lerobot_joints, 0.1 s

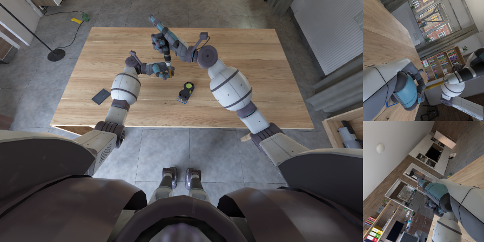R joints 38 23 -40 109 95 -36 41, 559 168 1156, -42 91 6, 91 42 -1, 0, tips 85 117 98, 31 49 81, 7 44 72. L joints 34 17 -11 71 108 -98 12, 591 92 952, -74 -67 8, -65 74 18, 0, tips 18 -56 131, 29 -60 133, 9 -54 87. Torso joints 550. Base. Camera 109 3 1504, 36 2 -93, 6 -100 0
{"right_j1.pos": 38.2, "right_j2.pos": 22.7, "right_j3.pos": -39.5, "right_j4.pos": 109.2, "right_j5.pos": 95.3, "right_j6.pos": -35.9, "right_j7.pos": 41.3, "right_grip.pos": 0, "right_thumb_x.pos": 85.1, "right_thumb_y.pos": 116.8, "right_thumb_z.pos": 98.2, "right_index_x.pos": 31.3, "right_index_y.pos": 48.6, "right_index_z.pos": 80.6, "right_middle_x.pos": 6.8, "right_middle_y.pos": 44.2, "right_middle_z.pos": 72.1, "left_j1.pos": 34.3, "left_j2.pos": 17.0, "left_j3.pos": -10.6, "left_j4.pos": 70.7, "left_j5.pos": 107.6, "left_j6.pos": -97.7, "left_j7.pos": 12.3, "left_grip.pos": 0, "left_thumb_x.pos": 18.3, "left_thumb_y.pos": -56.0, "left_thumb_z.pos": 130.7, "left_index_x.pos": 29.1, "left_index_y.pos": -59.8, "left_index_z.pos": 133.5, "left_middle_x.pos": 9.0, "left_middle_y.pos": -54.3, "left_middle_z.pos": 87.4, "t1.pos": 550.4, "forward.pos": 0.0, "left.pos": 0.0, "turn_left.pos": 0.0}

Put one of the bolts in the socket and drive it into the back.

{"right_j1.pos": 38.3, "right_j2.pos": 22.6, "right_j3.pos": -39.4, "right_j4.pos": 109.0, "right_j5.pos": 95.6, "right_j6.pos": -36.2, "right_j7.pos": 40.5, "right_grip.pos": 0, "right_thumb_x.pos": 83.8, "right_thumb_y.pos": 118.1, "right_thumb_z.pos": 98.6, "right_index_x.pos": 31.5, "right_index_y.pos": 49.7, "right_index_z.pos": 76.9, "right_middle_x.pos": 6.8, "right_middle_y.pos": 48.2, "right_middle_z.pos": 68.7, "left_j1.pos": 34.0, "left_j2.pos": 16.2, "left_j3.pos": -9.9, "left_j4.pos": 69.7, "left_j5.pos": 109.4, "left_j6.pos": -98.2, "left_j7.pos": 13.1, "left_grip.pos": 0, "left_thumb_x.pos": 24.2, "left_thumb_y.pos": -51.6, "left_thumb_z.pos": 133.6, "left_index_x.pos": 28.3, "left_index_y.pos": -64.8, "left_index_z.pos": 135.5, "left_middle_x.pos": 9.0, "left_middle_y.pos": -54.5, "left_middle_z.pos": 91.4, "t1.pos": 550.4, "forward.pos": 0.0, "left.pos": 0.0, "turn_left.pos": 0.0}
